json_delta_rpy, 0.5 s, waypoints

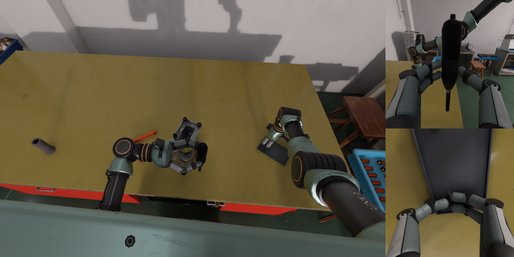R 578 -341 2, 0 0 -100, -78 63 0, 3, tips 0 -11 130, 12 10 131, -12 10 131. L 342 9 288, 0 -100 0, -100 0 0, 26, tips 0 22 145, 12 -22 146, -12 -21 146. Base. Camera 123 6 799, 54 5 -84, 10 -100 0

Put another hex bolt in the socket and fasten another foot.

{"right": {"position": {"x": -0.4, "y": 0.2, "z": -2.2}, "grip": 0.00, "thumb": {"thumb_x": 0.0, "thumb_y": 4.6, "thumb_z": -0.1}, "index": {"index_x": 0.0, "index_y": -4.6, "index_z": -0.1}, "middle": {"middle_x": 0.0, "middle_y": -4.5, "middle_z": -0.1}}, "left": {"position": {"x": -0.1, "y": -0.3, "z": 0.8}, "grip": 0.09, "thumb": {"thumb_x": 0.0, "thumb_y": -21.0, "thumb_z": -9.0}, "index": {"index_x": 0.0, "index_y": 16.2, "index_z": -5.3}, "middle": {"middle_x": 0.0, "middle_y": 18.0, "middle_z": -6.1}}, "base": {"forward": 0.0, "left": -0.3, "turn_left": 0.0}}
